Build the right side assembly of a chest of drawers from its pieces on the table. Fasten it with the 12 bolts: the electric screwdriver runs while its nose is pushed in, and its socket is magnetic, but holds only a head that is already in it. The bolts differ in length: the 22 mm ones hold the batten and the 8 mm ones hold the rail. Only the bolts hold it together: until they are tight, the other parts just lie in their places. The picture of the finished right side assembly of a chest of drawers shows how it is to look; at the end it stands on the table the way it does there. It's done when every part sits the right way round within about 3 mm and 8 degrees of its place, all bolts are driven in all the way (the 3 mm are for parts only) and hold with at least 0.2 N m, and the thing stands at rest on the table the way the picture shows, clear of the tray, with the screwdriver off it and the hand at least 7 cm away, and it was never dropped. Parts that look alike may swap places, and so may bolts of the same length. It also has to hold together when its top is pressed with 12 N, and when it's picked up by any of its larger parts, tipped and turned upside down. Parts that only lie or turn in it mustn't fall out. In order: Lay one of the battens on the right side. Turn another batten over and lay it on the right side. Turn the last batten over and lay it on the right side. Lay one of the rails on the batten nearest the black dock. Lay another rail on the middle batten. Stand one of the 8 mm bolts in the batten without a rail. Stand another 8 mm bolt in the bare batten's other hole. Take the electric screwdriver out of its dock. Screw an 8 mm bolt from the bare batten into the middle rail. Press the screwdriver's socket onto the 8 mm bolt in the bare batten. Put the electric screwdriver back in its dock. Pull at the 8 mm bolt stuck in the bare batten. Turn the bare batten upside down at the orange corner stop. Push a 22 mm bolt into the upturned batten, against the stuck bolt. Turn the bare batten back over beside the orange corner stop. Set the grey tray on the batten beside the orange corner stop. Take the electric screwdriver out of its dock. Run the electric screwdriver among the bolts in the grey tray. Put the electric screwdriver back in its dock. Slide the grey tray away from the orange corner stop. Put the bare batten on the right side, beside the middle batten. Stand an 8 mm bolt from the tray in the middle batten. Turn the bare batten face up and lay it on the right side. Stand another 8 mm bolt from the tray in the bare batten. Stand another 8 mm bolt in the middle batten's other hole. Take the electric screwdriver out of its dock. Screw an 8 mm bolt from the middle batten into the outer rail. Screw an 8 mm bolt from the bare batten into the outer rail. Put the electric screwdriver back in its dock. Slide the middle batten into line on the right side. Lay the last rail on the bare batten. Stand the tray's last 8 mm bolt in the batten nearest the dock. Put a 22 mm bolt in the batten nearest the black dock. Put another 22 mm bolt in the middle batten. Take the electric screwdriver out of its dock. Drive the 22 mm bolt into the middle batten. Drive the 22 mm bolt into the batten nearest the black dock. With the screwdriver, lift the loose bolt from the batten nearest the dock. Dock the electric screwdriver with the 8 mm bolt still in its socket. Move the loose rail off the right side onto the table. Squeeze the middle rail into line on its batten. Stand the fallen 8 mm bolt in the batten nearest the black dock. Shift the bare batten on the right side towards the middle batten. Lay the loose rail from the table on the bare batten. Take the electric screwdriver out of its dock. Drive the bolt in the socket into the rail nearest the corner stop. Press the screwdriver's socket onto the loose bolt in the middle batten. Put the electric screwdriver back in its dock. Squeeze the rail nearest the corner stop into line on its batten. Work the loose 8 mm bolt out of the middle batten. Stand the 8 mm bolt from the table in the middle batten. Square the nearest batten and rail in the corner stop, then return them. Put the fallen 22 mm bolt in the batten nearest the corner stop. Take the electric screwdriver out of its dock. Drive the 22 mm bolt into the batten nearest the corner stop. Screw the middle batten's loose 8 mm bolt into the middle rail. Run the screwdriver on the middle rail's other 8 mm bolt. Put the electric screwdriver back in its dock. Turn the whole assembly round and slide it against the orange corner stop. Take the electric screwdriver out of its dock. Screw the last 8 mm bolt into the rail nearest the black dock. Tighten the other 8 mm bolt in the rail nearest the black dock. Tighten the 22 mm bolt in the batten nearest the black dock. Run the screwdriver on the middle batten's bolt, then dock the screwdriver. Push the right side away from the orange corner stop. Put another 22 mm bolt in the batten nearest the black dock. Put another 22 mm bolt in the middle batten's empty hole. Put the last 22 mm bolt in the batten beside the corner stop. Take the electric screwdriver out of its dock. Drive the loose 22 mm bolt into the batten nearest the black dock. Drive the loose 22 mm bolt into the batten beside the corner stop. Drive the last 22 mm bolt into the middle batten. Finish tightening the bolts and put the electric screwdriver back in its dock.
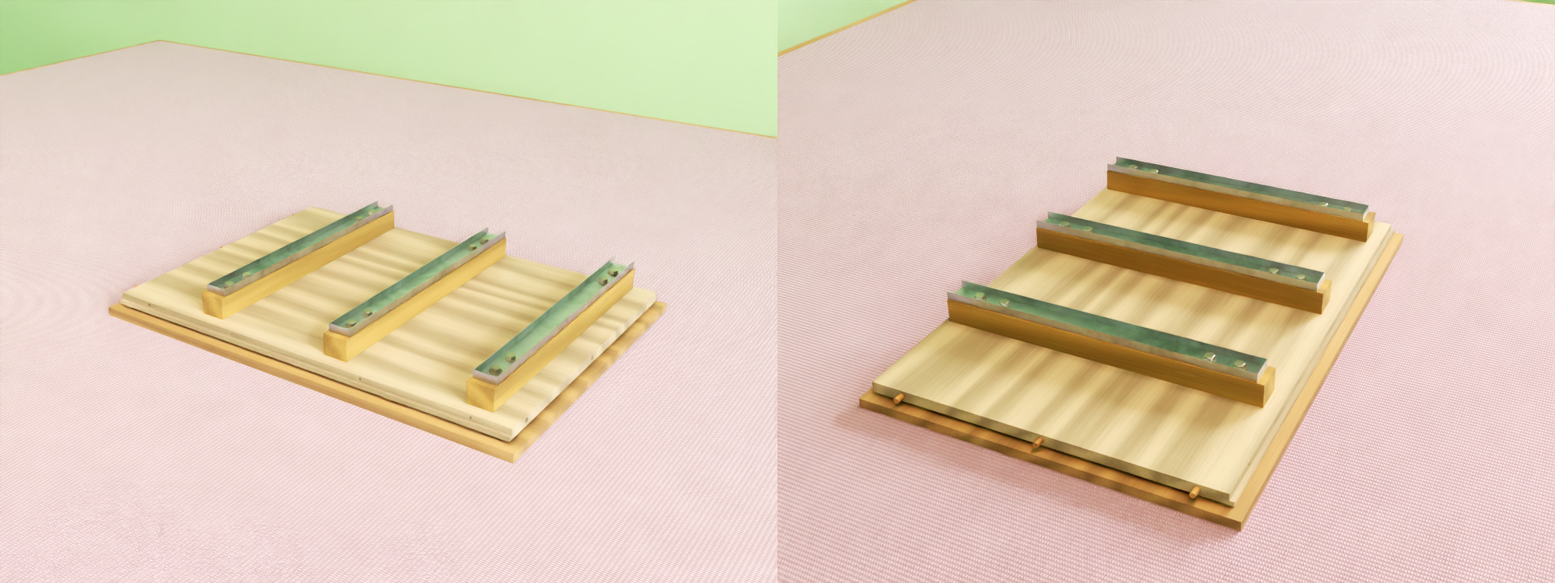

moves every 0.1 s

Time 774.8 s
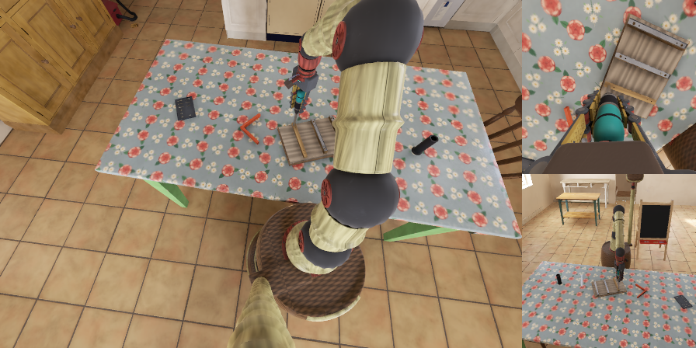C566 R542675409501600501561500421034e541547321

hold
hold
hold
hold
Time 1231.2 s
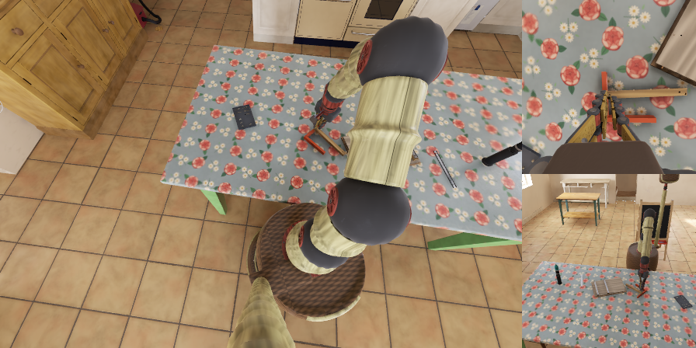C566 R570699402506597522567512427006e552553319

R501500499
R500500500
R500501499
R500501499
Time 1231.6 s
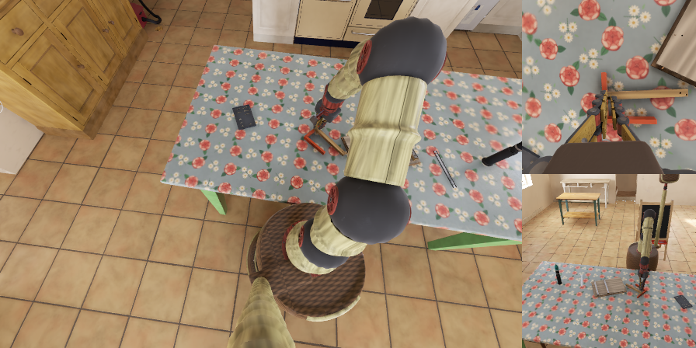C566 R571700402506597522567512427006e553553320

hold
R499499499
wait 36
R500499499
R500500499
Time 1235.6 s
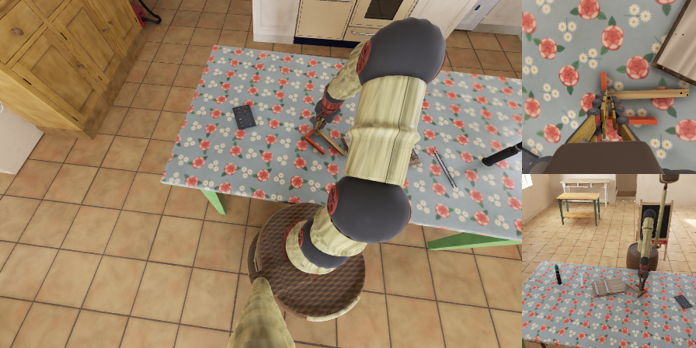C566 R571701402506597522567512427006e553554320

hold
R499500499
R499500499
R500498499
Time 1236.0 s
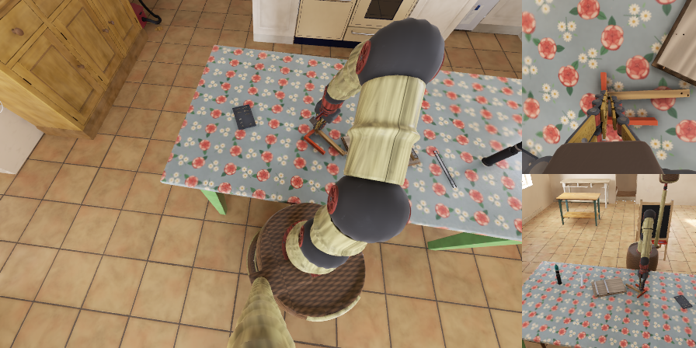C566 R571701402506597522567512427006e553554320

hold
hold
hold
hold
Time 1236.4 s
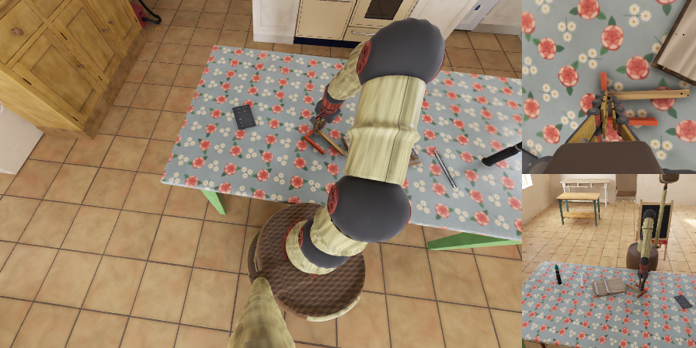C566 R571701402506597522567512427006e553554320

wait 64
R499498499
hold
hold
R499498498
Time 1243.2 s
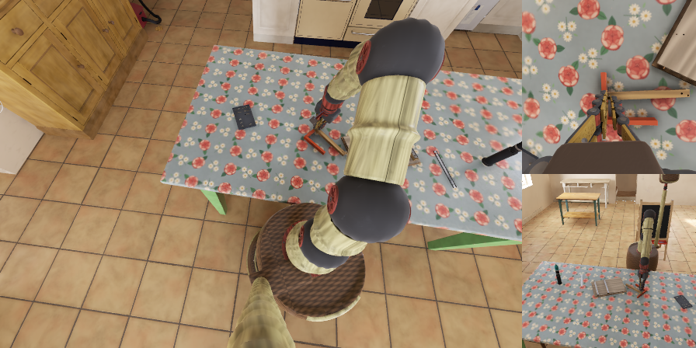C566 R571701402506597522567512427006e553554320

hold
hold
R499498499
R499499499
hold
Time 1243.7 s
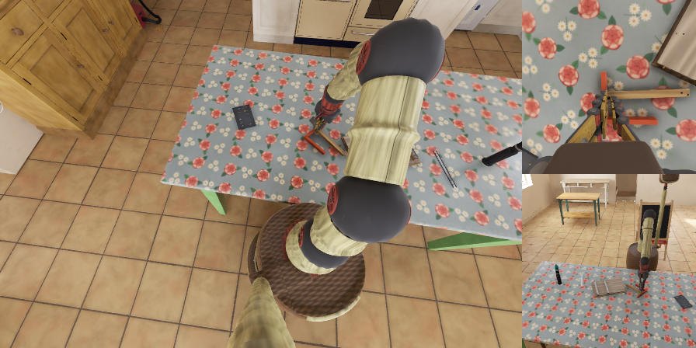C566 R570701402506597522567512427006e553554320

R499500499
hold
R499500499
hold
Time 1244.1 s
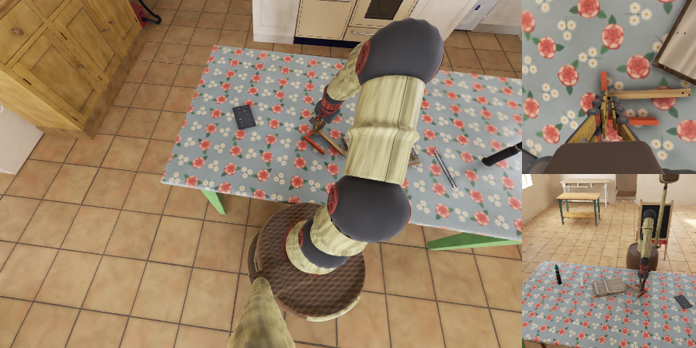C566 R570702402506597522567512427006e553554320

R500499499
R500500499
hold
R499500499
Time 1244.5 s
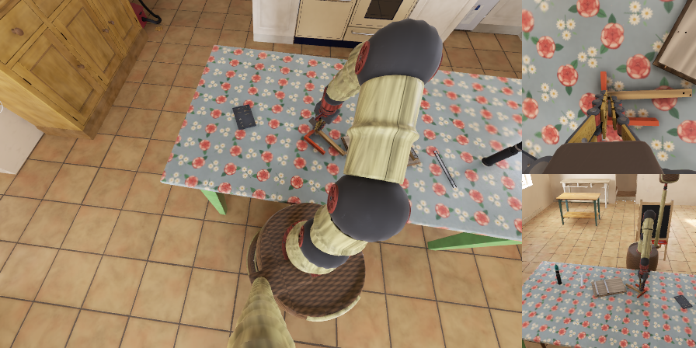C566 R570702402506597522567512427006e553555321

R499500499
hold
R500500499
R500500499
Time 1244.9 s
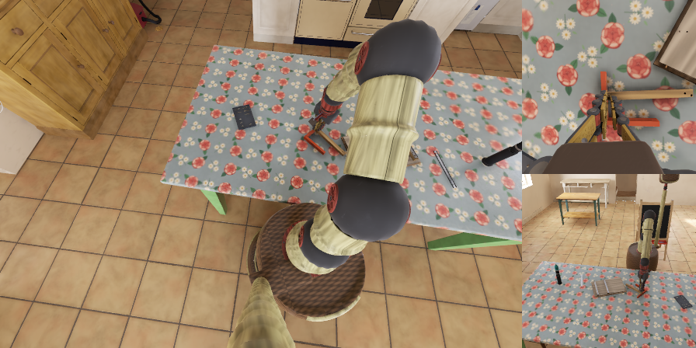C566 R570703402506597522567512427006e553555321

R500500499
R499500499
R499500498
R499500498
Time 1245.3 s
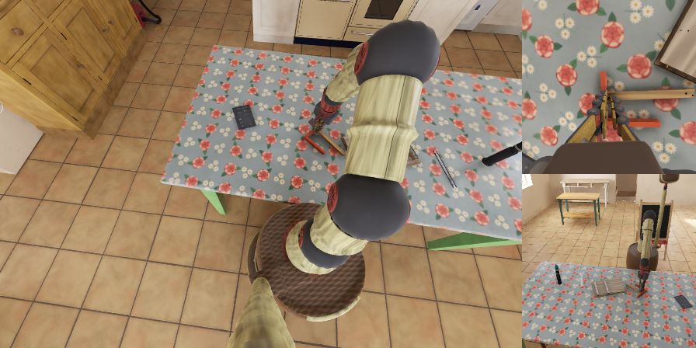C566 R570704402506597522567512427006e553555322

R499500499
R499500500
R500498499
hold
